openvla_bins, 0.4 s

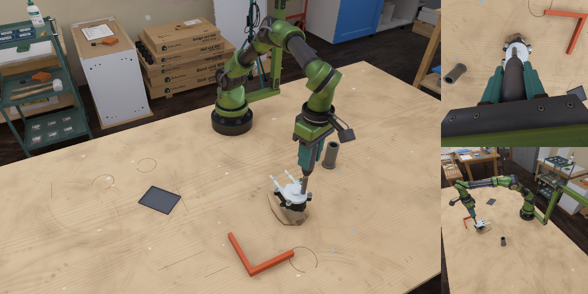R 220 29 794, 5 76 65, -76 45 -47, 32. Camera 783, -4 -76 -65

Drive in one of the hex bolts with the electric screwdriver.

129 133 132 128 128 128 0
